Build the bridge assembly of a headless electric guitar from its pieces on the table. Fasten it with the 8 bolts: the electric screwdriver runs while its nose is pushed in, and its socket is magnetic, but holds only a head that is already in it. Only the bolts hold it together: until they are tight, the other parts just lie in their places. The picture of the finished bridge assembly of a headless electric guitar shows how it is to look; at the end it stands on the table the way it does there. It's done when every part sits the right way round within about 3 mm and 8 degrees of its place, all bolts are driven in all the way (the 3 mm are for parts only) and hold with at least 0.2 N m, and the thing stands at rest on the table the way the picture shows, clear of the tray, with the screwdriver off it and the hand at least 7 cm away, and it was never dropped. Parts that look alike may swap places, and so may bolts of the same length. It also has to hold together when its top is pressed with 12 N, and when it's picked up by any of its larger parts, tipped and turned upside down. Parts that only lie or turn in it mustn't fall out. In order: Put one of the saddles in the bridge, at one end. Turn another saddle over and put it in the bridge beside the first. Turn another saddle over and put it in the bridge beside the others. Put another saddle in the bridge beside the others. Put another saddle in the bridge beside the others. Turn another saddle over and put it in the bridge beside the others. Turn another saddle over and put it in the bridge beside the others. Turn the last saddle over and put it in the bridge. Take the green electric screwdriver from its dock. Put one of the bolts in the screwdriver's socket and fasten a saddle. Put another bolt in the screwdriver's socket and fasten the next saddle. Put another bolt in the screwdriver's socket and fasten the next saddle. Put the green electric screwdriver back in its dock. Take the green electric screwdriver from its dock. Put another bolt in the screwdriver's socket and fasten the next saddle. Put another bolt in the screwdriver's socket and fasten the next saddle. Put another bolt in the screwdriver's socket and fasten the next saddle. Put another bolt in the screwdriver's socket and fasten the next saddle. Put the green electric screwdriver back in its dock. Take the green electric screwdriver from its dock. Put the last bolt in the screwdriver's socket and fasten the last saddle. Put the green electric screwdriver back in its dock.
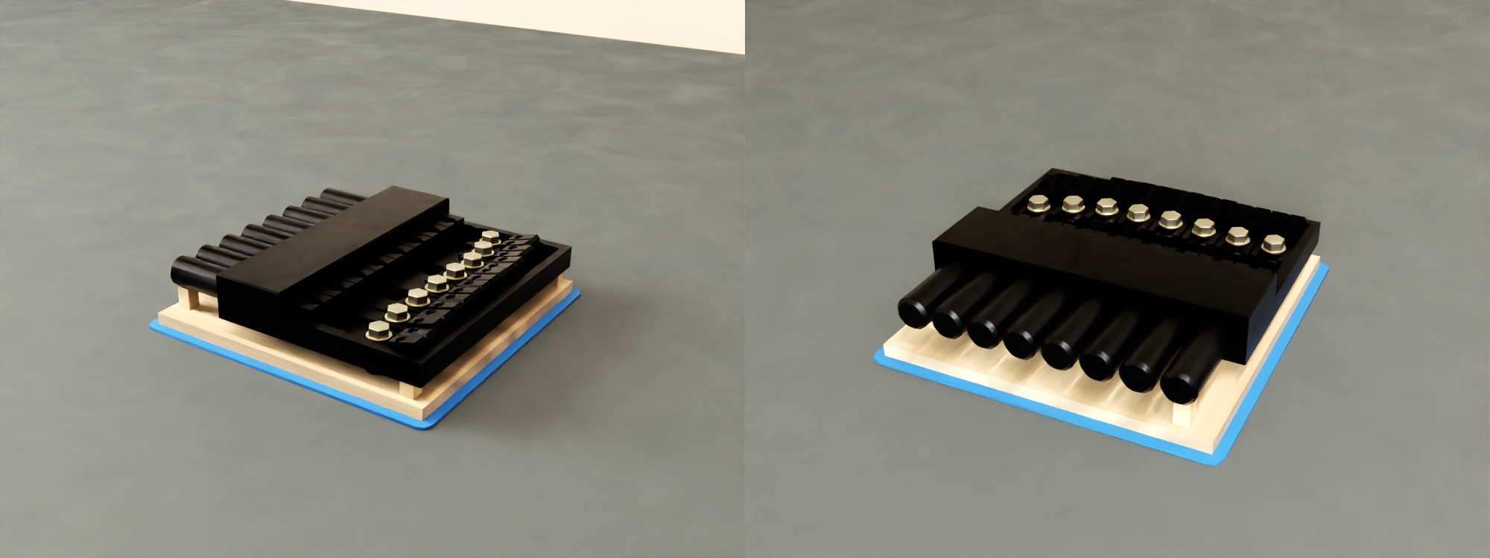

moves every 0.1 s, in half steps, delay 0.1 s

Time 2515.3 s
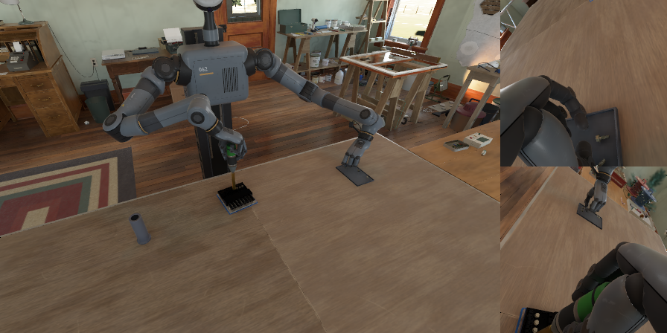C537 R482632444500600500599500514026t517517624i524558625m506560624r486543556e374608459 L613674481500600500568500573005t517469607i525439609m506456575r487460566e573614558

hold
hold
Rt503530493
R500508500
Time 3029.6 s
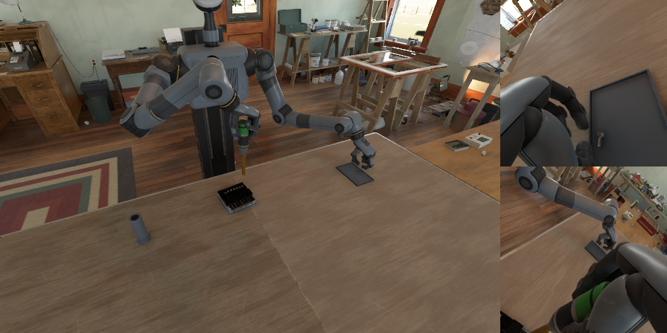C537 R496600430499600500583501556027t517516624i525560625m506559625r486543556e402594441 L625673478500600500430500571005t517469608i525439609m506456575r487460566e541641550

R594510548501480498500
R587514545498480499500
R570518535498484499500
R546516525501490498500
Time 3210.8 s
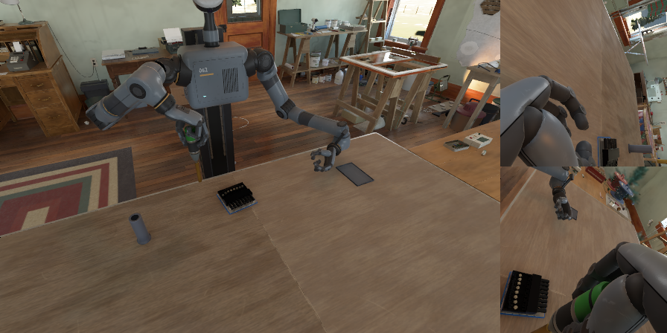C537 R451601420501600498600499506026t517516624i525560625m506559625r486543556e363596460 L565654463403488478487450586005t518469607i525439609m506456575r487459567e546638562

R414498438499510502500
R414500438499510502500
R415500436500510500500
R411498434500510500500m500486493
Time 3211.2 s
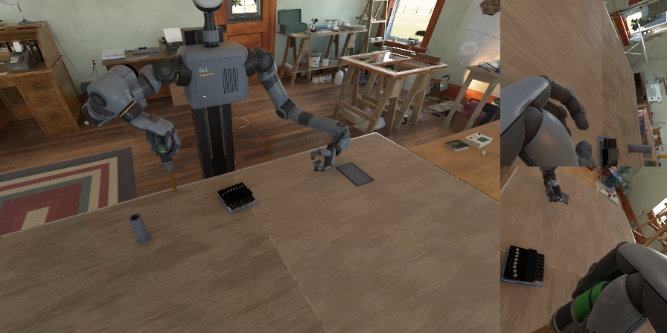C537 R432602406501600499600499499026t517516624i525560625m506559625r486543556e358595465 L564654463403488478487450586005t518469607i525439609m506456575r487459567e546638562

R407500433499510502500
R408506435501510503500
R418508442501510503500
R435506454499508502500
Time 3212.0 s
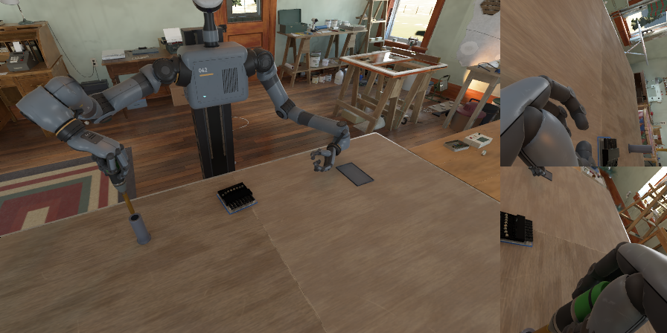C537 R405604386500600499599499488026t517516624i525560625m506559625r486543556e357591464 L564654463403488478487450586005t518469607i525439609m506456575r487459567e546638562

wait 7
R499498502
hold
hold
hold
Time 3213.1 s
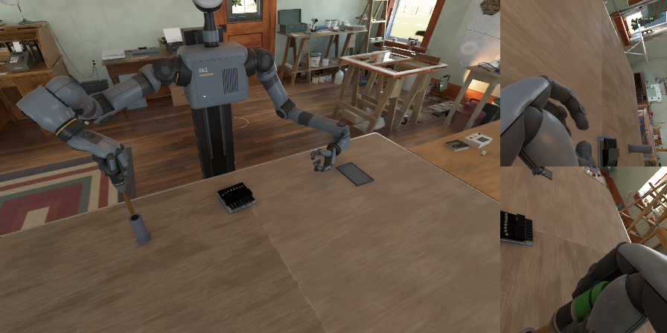C537 R405604386500600499599500488026t517516624i525560625m506559625r486543556e357591464 L564654463403488478487450586005t518469607i525439609m506456575r487459567e546638562

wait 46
Rt503530492
hold
hold
hold
hold
hold
R502506501
R500518500
R500530500
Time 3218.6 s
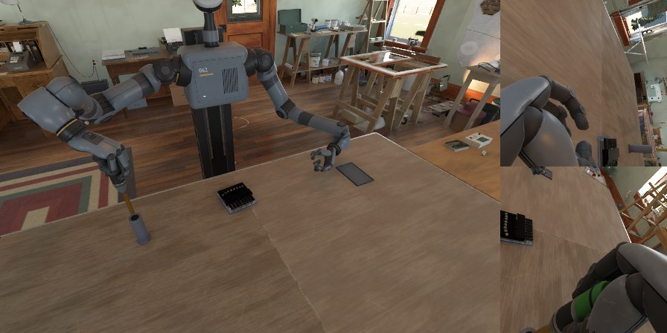C537 R405605386500600499599500488026t517517624i525560625m506559625r486543556e357591464 L564654463403488478487450586005t518469607i525439609m506456575r487459567e546638562

R498534499
R500546500
R501558503
R501568503
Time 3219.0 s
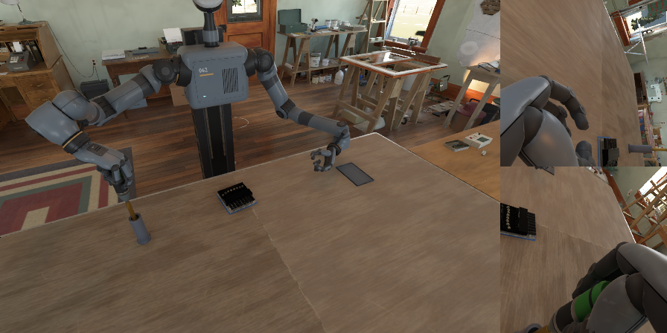C537 R405614386500600499599500488026t517517624i525560625m506559625r486543556e357595465 L564654463403488478487450586005t518469607i525439609m506456575r487459567e546638562

R499570502
R501562503
R502548501
R502528501
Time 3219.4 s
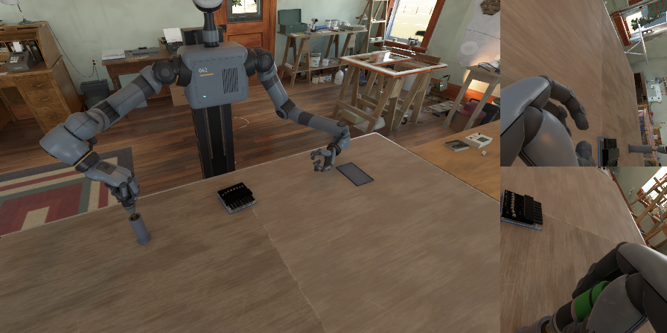C537 R405629386500600499599500488026t517517624i525560625m506559625r486543556e357601468 L564654463403488478487450586005t518469607i525439609m506456575r487459567e546638562

hold
R500500500
hold
hold
hold
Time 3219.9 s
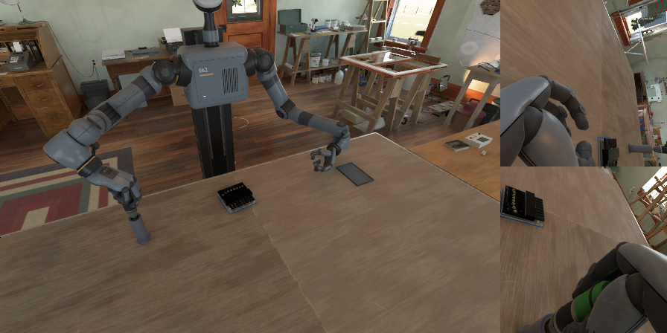C537 R405632386500600499599500488026t517517624i525560625m506559625r486543556e358602469 L564654463403488478487450586005t518469607i525439609m506456575r487459567e546638562

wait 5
R499500502
R499504502
R500508500
R500508500
R502506501
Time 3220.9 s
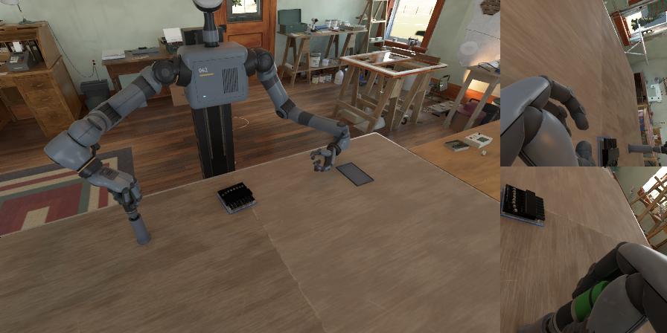C537 R405633386500600499599500488026t517517624i525560625m506559625r486543556e358603469 L564654463403488478487450586005t518469607i525439609m506456575r487459567e546638562

R501506503
R501506503
R500506500
R500506500
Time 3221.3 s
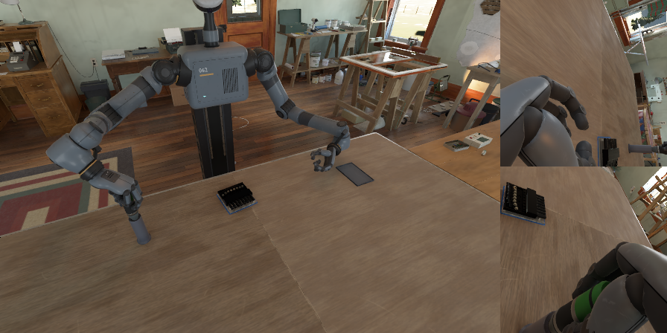C537 R405635386500600499599500488026t517517624i525560625m506559625r486543556e358603470 L564654463403488478487450586005t518469607i525439609m506456575r487459567e546638562

R500506500
R500508500
R500498500
hold
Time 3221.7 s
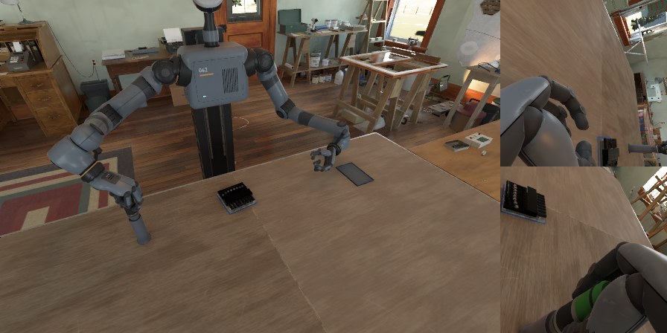C537 R405636386500600499599500488026t517517624i525560625m506559625r486543556e358604470 L564654464403488478487450586005t518469607i525439609m506456575r487459567e546638562

hold
hold
hold
hold
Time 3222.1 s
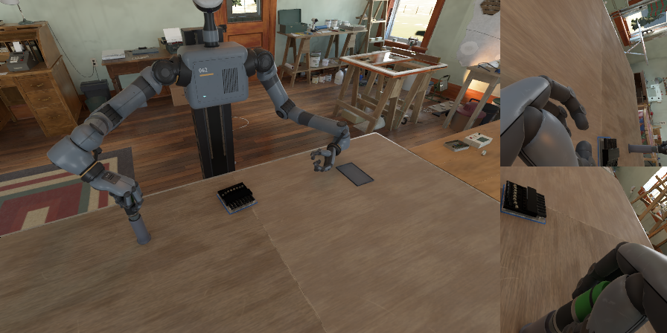C537 R405636386500600499599500488026t517517624i525560625m506559625r486543556e358604469 L564654463403488478487450586005t518469607i525439609m506456575r487459567e546638562

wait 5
Rt502526494i499487495m500487493
R500500500t501512498i500494498m500494497
Rt500499500i500501500m500501500
hold
Rt500499500i500502500m500501500
Rt500499500i500502500m500502500
Rt500497500i500504500m500504500
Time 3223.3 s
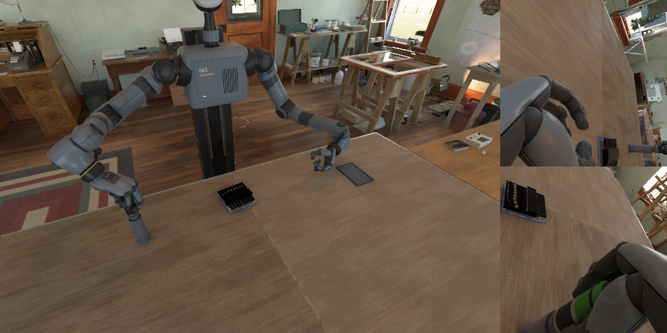C537 R405636386500600499599500488031t517514624i525562625m506561625r486543556e358604469 L564654463403488478487450586005t518469607i525439609m506456575r487459567e546638562

Rt500494499i501513499m500516499r500498504
Rt500491499i502518499m500517499r500497506
Rt500489500i502520500m500520500r500498508
Rt500489500i502517500m500516500
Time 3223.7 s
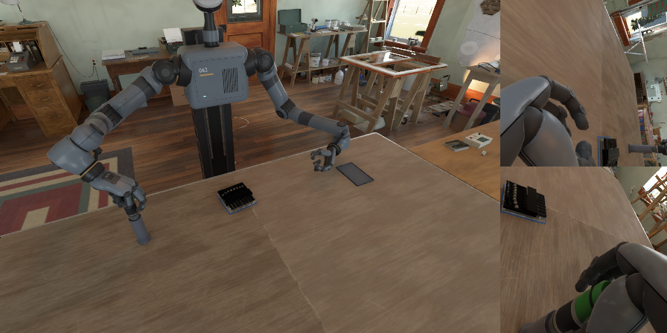C537 R405636386500600499599500488053t517507623i526577625m506577624r487540561e358604469 L564654463403488478487450586005t518469607i525439609m506456575r487459567e546638562

Rt500494500i501510500r500500504
Rt500499500r500500503
Rt500503500
Rt500504500
R500492500
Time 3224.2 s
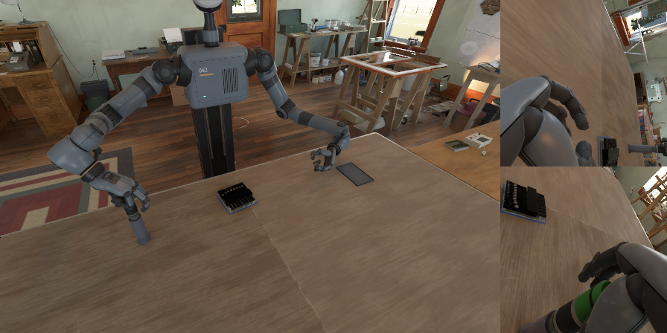C537 R405636386500600499599500488073t517501623i527590625m506590624r487540566e358604469 L564654463403488478487450586005t518469607i525439609m506456575r487459567e546638562

R501480503
R499454502
R497428501
R497412501
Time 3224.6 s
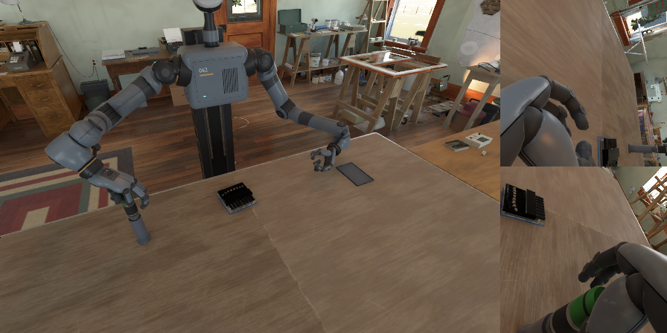C537 R405631386500600499599500488070t517503623i527590625m506590624r487540567e358602469 L564654463403488478487450586005t518469607i525439609m506456575r487459567e546638562

R499408502
R499414502
R499422502
R499450502
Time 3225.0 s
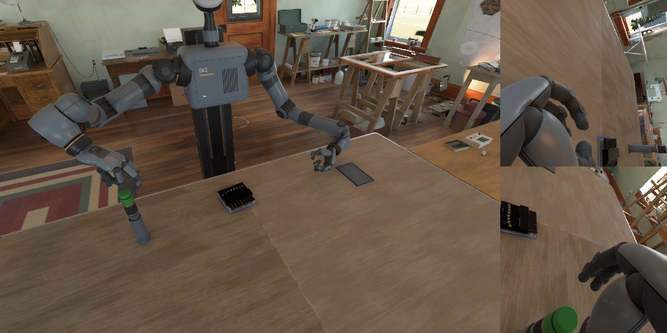C537 R405612386500600499599500488070t517503623i527590625m506590624r487540567e357595466 L564654464403488478487450586005t518469607i525439609m506456575r487459567e546638562

R499480502
hold
R500500500
hold
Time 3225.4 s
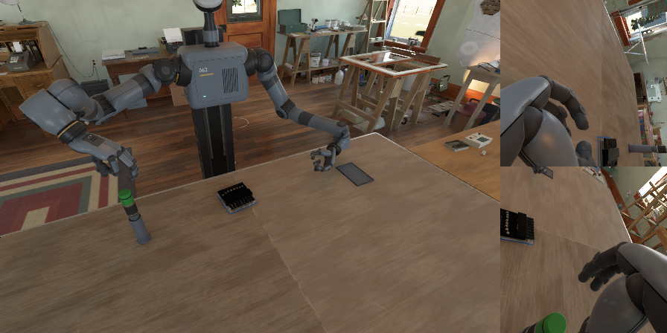C537 R405606387500600499599500488070t517503623i527590625m506590624r487540567e357593464 L564654463403488478487450586005t518469607i525439609m506456575r487459567e546638562

hold
hold
hold
hold
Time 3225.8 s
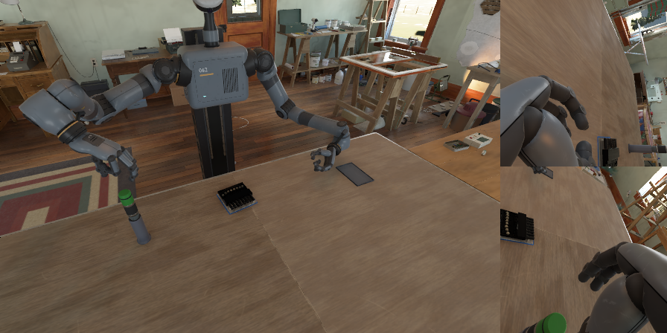C537 R405606387500600499599500488070t517503623i527590625m506590624r487540567e358593464 L564654463403488478487450586005t518469607i525439609m506456575r487459567e546638562

hold
hold
hold
hold
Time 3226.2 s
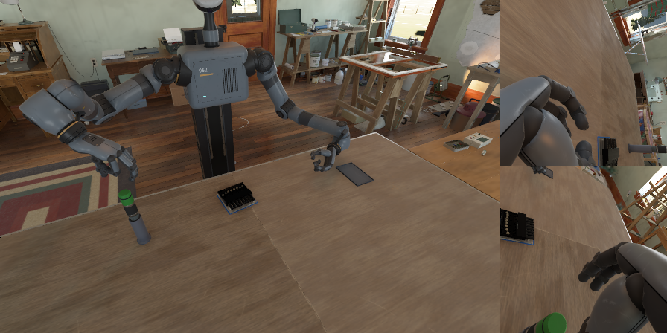C537 R405606387500600499599500488070t517503623i528590625m506590624r487540567e358593464 L564654463403488478487450586005t518469607i525439609m506456575r487459567e546638562

done
